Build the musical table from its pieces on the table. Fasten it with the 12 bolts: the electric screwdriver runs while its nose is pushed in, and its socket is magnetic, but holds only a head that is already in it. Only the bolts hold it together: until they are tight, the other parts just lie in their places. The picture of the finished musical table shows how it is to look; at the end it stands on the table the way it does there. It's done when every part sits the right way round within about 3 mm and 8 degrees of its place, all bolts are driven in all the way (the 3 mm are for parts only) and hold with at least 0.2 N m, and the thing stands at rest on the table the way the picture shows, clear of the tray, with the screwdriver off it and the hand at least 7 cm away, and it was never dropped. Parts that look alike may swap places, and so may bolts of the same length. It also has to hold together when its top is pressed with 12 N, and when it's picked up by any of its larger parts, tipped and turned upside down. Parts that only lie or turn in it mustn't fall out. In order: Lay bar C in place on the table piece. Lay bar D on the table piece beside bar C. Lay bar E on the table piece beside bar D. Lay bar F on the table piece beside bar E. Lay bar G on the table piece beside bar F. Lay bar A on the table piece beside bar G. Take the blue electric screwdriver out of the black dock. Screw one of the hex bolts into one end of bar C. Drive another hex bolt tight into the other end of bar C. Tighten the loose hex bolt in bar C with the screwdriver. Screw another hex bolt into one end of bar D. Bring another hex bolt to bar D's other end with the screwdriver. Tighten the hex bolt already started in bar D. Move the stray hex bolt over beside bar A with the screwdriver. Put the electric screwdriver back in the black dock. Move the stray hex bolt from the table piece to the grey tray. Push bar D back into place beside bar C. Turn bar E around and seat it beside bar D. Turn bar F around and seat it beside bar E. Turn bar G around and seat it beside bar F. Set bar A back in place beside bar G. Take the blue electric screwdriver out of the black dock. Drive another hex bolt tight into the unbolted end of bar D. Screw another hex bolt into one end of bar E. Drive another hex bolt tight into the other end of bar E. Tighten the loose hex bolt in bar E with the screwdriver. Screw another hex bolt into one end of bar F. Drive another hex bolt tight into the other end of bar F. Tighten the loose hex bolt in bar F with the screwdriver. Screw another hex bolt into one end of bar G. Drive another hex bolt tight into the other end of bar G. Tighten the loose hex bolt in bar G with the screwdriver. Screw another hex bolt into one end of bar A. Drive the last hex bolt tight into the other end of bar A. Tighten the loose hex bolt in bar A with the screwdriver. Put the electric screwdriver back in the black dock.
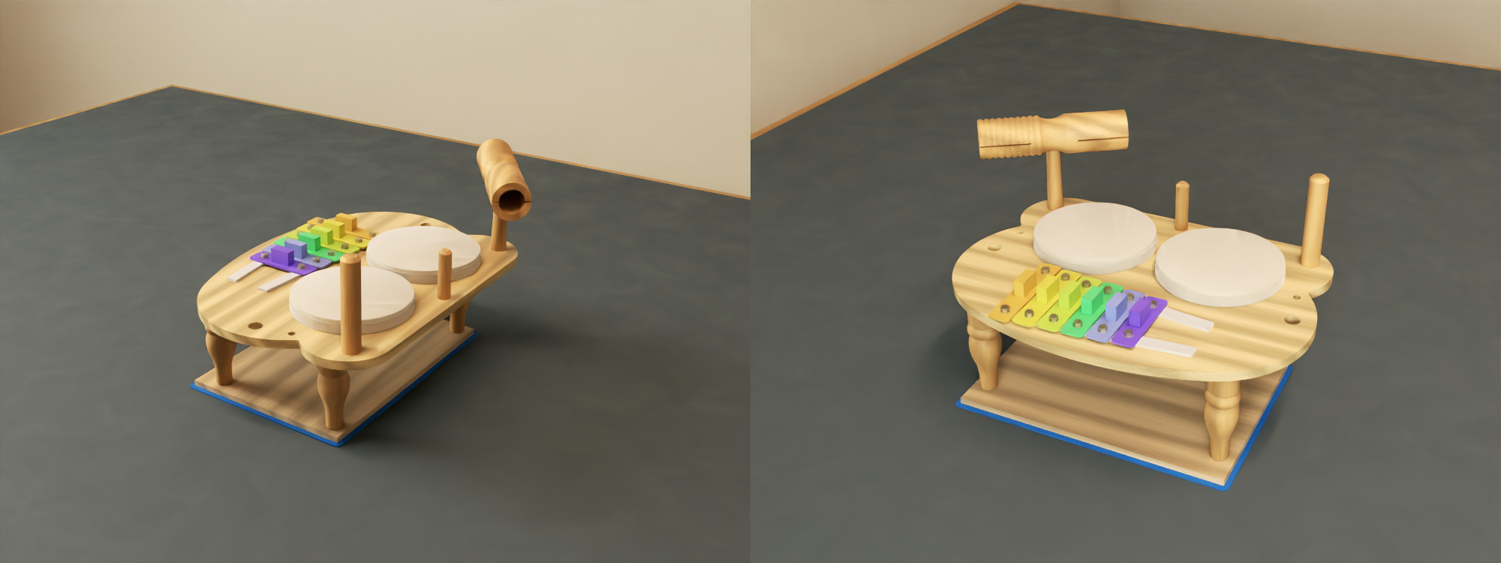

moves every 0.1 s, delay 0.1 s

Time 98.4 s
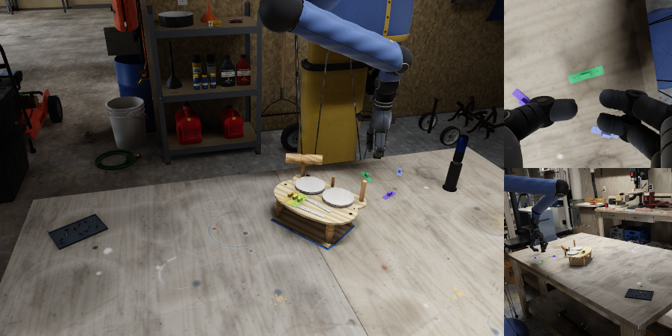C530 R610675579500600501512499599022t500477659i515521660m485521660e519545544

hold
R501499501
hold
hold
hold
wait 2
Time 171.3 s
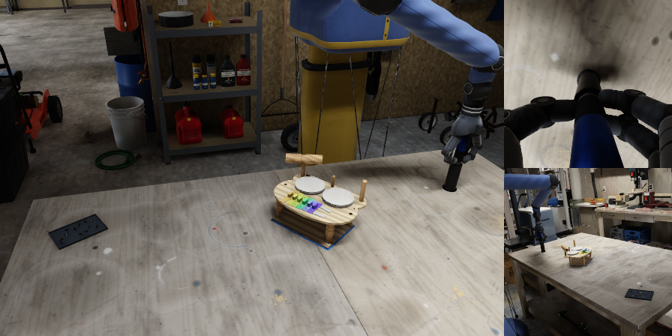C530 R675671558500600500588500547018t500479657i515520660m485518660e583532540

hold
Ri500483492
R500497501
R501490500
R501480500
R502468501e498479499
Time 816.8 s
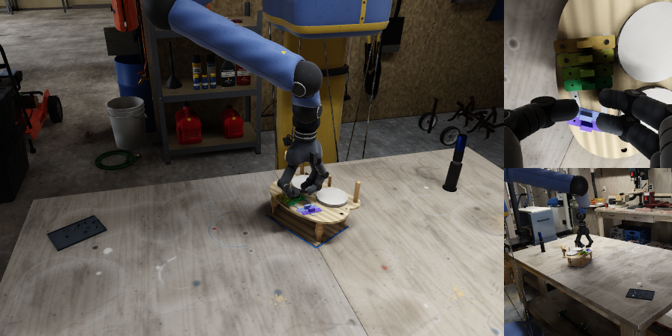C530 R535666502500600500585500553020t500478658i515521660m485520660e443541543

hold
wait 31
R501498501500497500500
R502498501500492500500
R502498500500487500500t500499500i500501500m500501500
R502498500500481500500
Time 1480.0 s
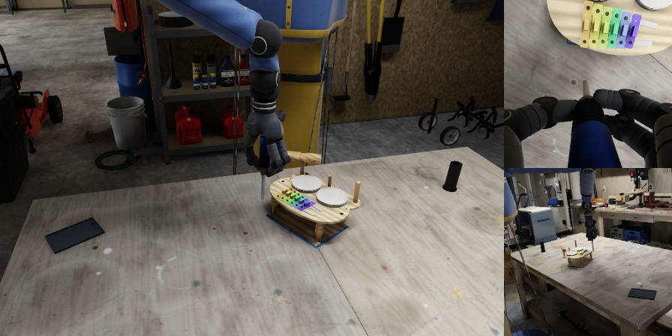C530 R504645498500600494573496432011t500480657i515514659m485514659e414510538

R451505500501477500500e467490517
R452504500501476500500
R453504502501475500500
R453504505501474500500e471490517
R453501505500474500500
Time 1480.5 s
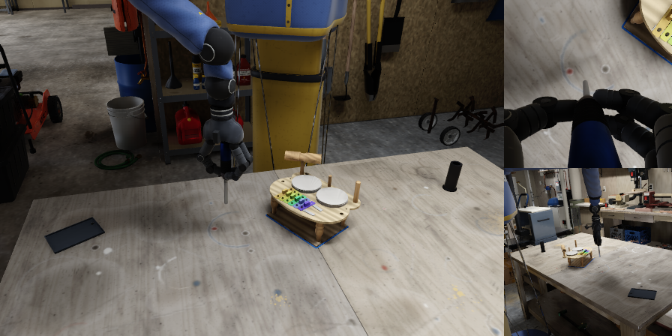C530 R477649498503600498595497470011t500480657i515514659m485514659e397505547

R455502505500475500500
R455503504501475500500e471505521
R454505503501474500500m500489496
R455505502501474500500e474510521
R455503500500475500500
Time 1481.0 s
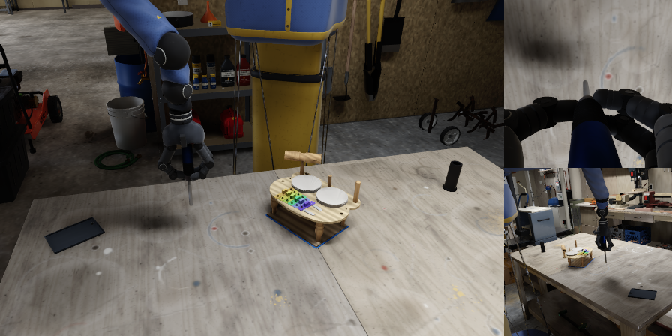C530 R451652500504600500598496520011t500480657i515514659m485514659e381503558

R454506504501475500500
R453504505500475500500
R452506505500475500500e480506519
R452504503500476501500e481509520
R452504504500477501500e481512521
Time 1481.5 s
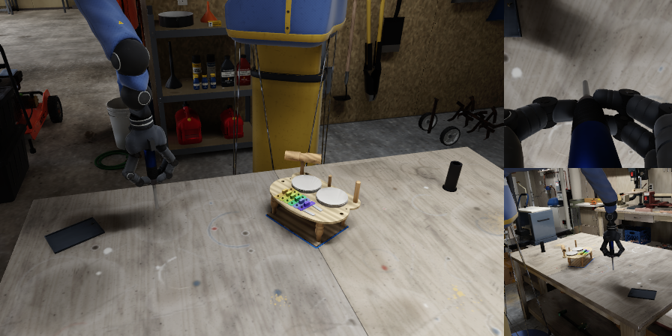C530 R425656502504600503578495563011t500480657i515514659m485514659e369503569

R453503505500478500500
R452500504500480500500
R452503503500481500500e488508516
R452507504500483500500
R454508503500485501500
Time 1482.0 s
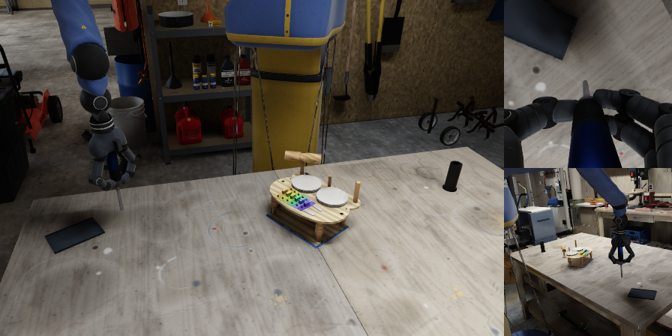C530 R398659503504600504546494588011t500480657i515514659m485514659e359506579

R461504501500488501500
R472507503500492501500e496515507
R483509502499495501500m500489495e497521507
R492509502
R498502500
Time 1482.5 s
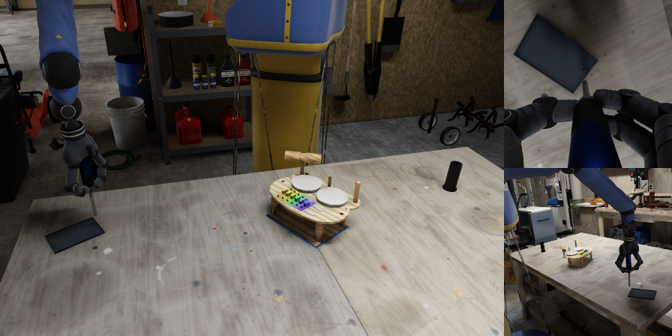C530 R378665505502600505528494596011t500480657i515514659m485514659e355511585

R501499500500500500500
hold
hold
hold
R501500501
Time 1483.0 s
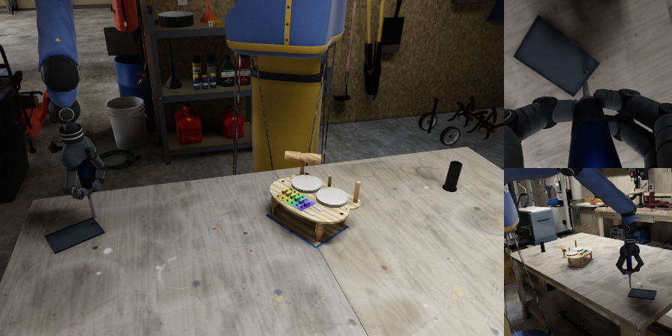C530 R378666504502600505527495596011t500480657i515514659m485514659e355512585

hold
hold
hold
hold
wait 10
R498501501e499511500
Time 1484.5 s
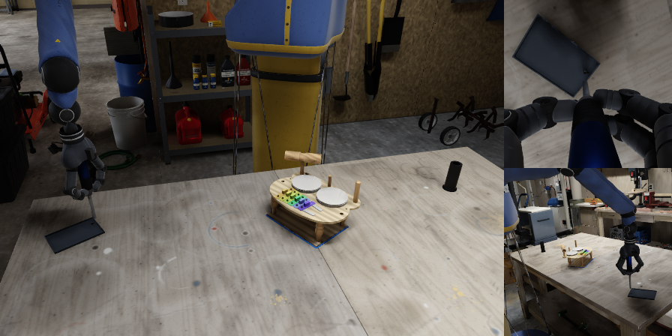C530 R377667505502600505527495596011t500480657i515514659m485514659e355513585

R494505502e497519505
R492507504e496520506
R493507504
R495502502e498512503
hold
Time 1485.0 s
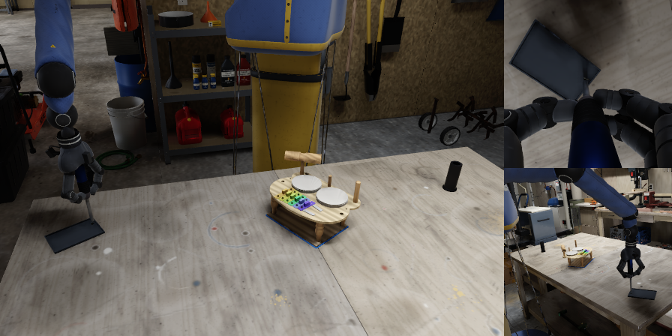C530 R374671505502600505527494596011t500480657i515514659m485514659e353519588

hold
R502498501
hold
hold
hold
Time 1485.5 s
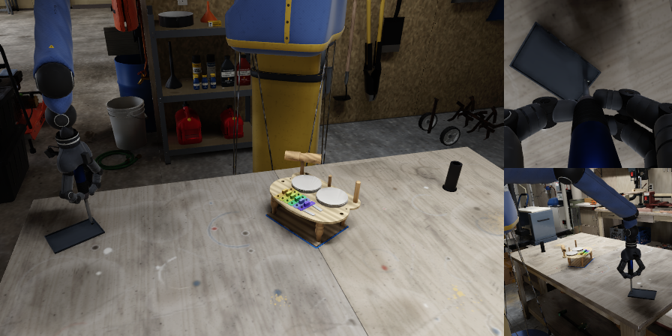C530 R374670505502600505527495596011t500480657i515514659m485514659e353520589

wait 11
R502499500
R502500500
R502500501
R502499501
R501499501
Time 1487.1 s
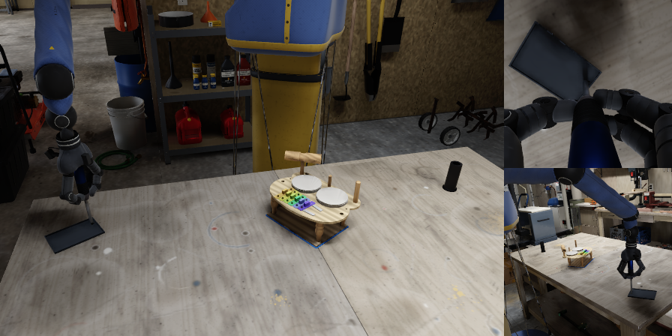C530 R374671505502600505527495596011t500480657i515514659m485514659e353521588

R501499500
hold
R501499501
R500500501
R501500501i500487492m500489494
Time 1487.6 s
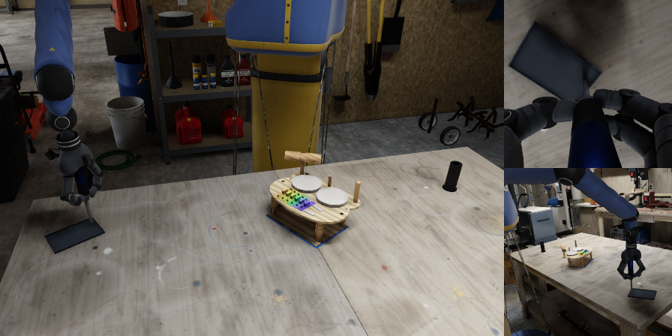C530 R374672505502600505527495596011t500480657i515514659m485514659e353521588

R502499501
hold
hold
hold
hold
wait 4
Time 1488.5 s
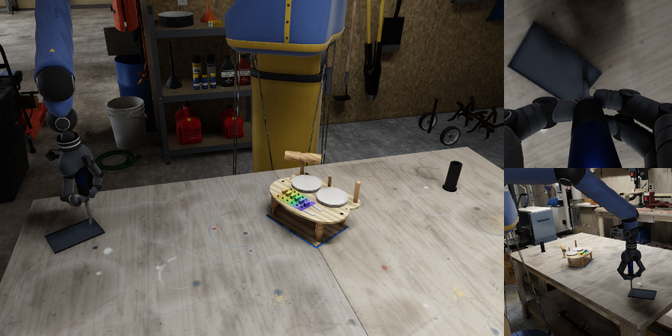C530 R374673505502600505527495596011t500480657i515514659m485514659e353521588

R502498502
R501498501500501500500
R500498499500503500500
R500499497500506500500
R499499495500512500500
R497499493500517500500
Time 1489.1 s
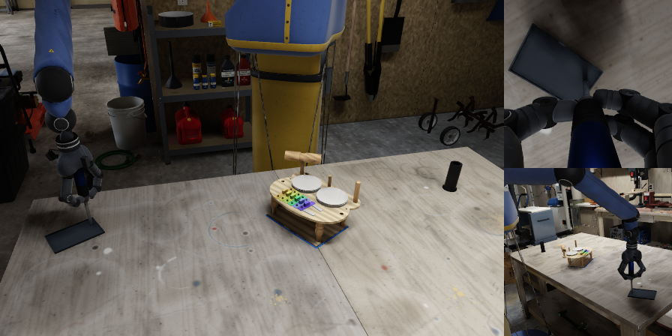C530 R374673504503600505534495594011t500480657i515514659m485514659e353522588

R496499492500521500500
R497498492500523500500
R497498494499524501500
R498498495499524501500
R497498494500524500500e502509499
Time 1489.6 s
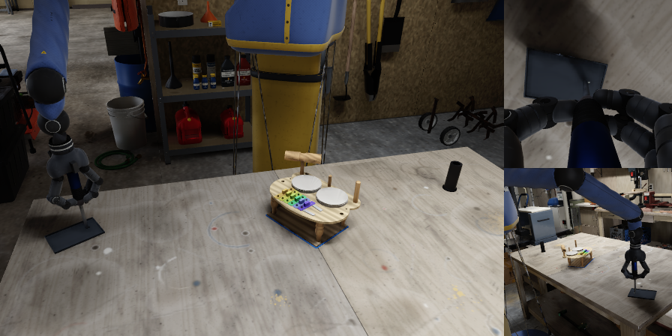C530 R371673500504600503569495572011t500480657i515514659m485514659e353527589

R498498494500524500500
R498498494500524500500
R498498496499524500500
R499498495499524501500
R499498495500524500500
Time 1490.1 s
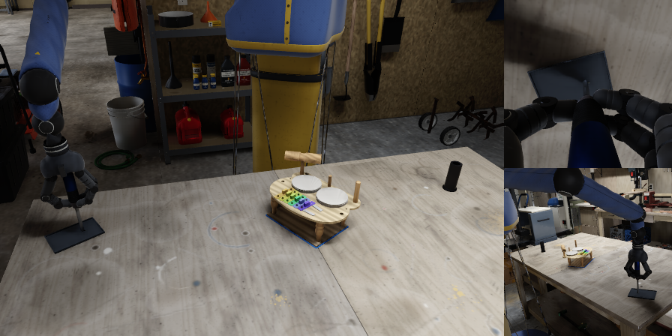C530 R369673497506600501594495533011t500480657i515514659m485514659e353531590

R499497494500524500500e503508498
R498497495500524500500
R498497496499524500500
R497498497499524500500
R498497495500524501500
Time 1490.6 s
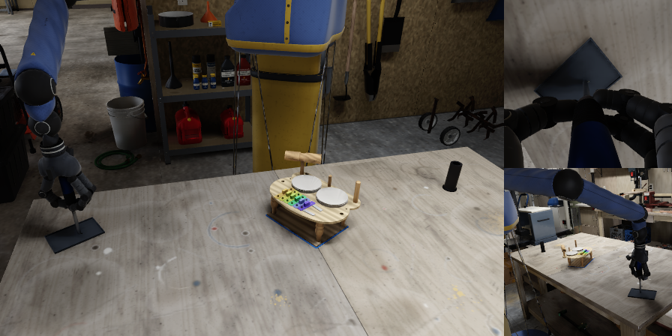C530 R368673494506600498599494487011t500480657i515514659m485514659e352535592

R498498495500524500500
R499499495500524500500e504508497
R497498496500524500500
R498498496500524500500
R499498497500524501500
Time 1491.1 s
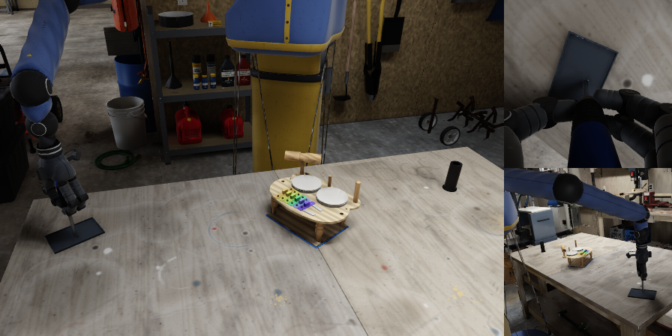C530 R366673490504600496580494440011t500480657i515514659m485514659e353540592

R499498497499524501500
R498498496499524500500
R498499496500524500500
R499499496500524500500e506507493
R499498495500523500500
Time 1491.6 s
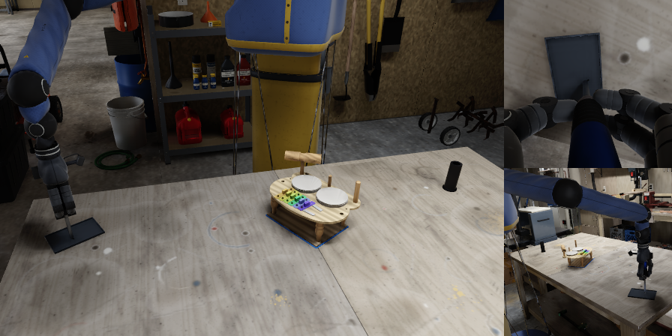C530 R364673488502600495544494410011t500480657i515514659m485514659e354544592

R498498494500523500500
R499498494500524501500
R498498496499524501500
R497498496499524500500
R496498495500524500500
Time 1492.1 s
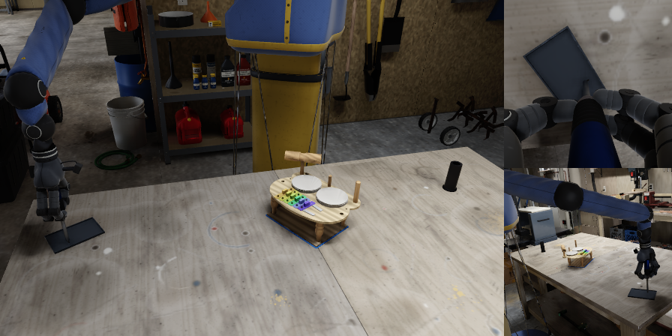C530 R362673485499600494504494400011t500480657i515514659m485514659e356547591

R498498493500524500500
R498498492500524501500e510506488
R497498491500523501500
R498497489500519500500
R499497491500510500500
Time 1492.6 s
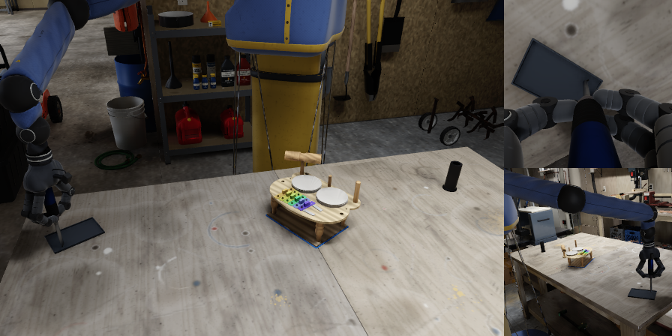C530 R360673479497600496457495410011t500480657i515514659m485514659e360550586

R501497493
R501496495499500501500
R500497496
R500497497
R500497497
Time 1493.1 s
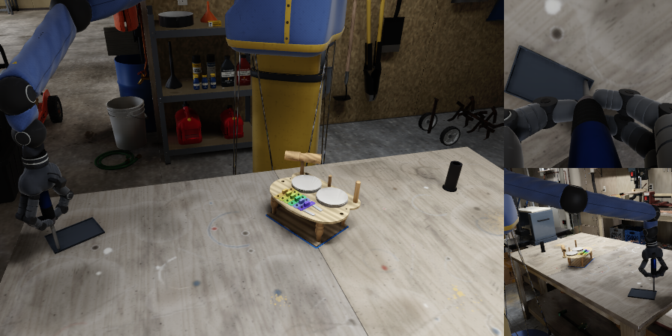C530 R359673476497600495455495411011t500480657i515514659m485514659e362551583

hold
hold
hold
hold
hold
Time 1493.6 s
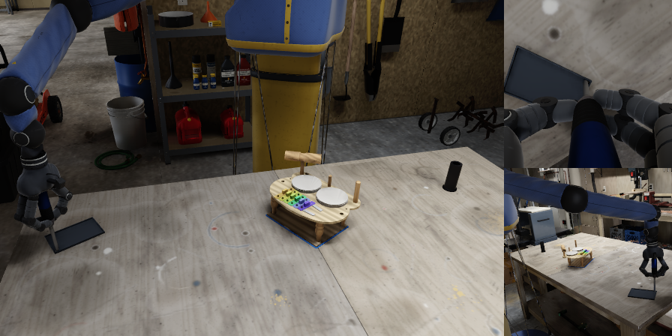C530 R359672475497600495455494411011t500480657i515514659m485514659e363551583

hold
R501495502500502500500
R501490503500506500500
R502489505500511500500
R503492506500518500500i500487493
R502495506500523500500
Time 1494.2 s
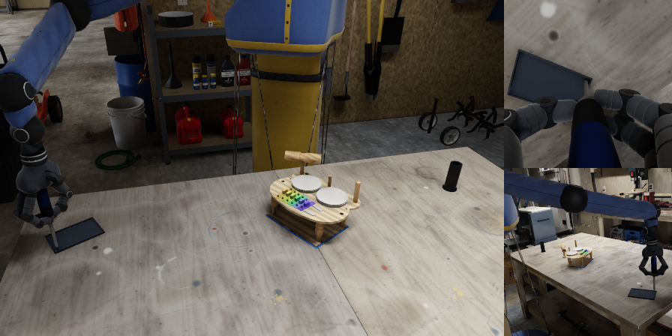C530 R359670476496600496447494415011t500480657i515514659m485514659e361550584

R502496505501525500500e505504495
R501498508497524497500
R499499514490521493500
R494500521484520490500
R494500522482519490500
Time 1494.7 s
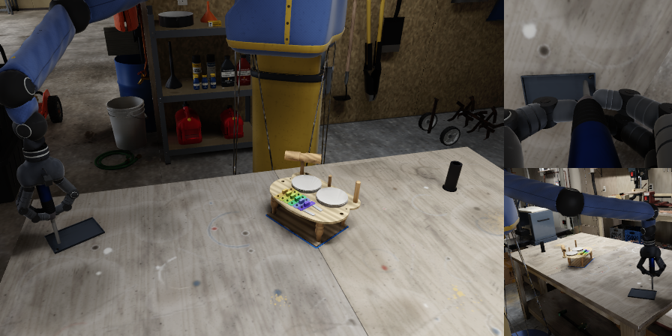C530 R359670480499600491416494446011t500480657i515514659m485514659e356554593

R497502521481518491500
R502504519480517493500
R505506520479518494500e482512569
R507507521479518495500
R508508521478517497500
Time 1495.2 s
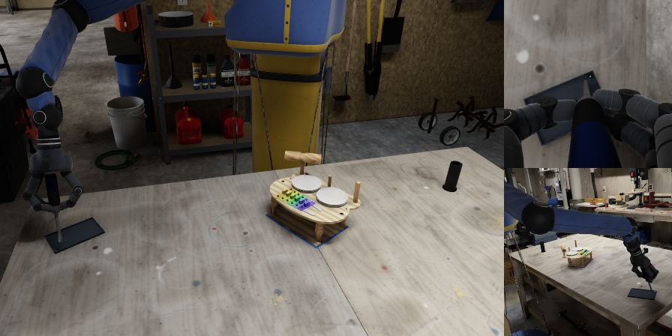C530 R358673490503590457402495481011t500480657i515514659m485514659e342561631

R510510521478517498500
R513510518478518500500
R514510516479517501500
R515511514480516503500e511528520
R515512511481516504500
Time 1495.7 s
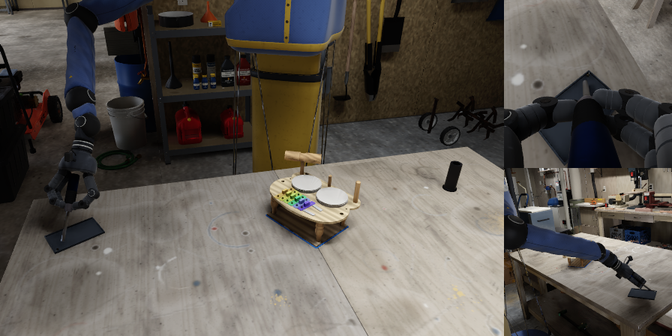C530 R364678499483566427402497519011t500481657i515514659m485514659e342573657

R516512508483515505500e523546505
R515513507484515506500e531556503
R512512506485514506500
R511511504488512506500
R508508502491509505500
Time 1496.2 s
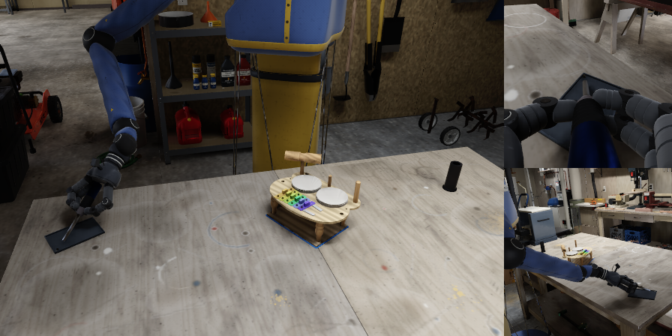C530 R369684502461544419410499543011t500481657i515514659m485513659e353593658

R506505502494506504500
hold
hold
hold
hold
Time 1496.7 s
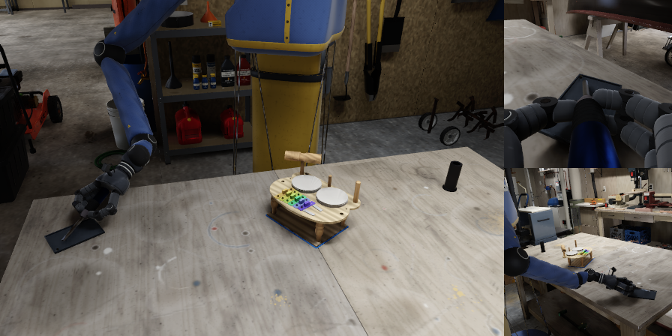C530 R371687503452535420414498551011t500481657i515514659m485513659e361602655

hold
hold
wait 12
R501498499
R500498497
R500498495
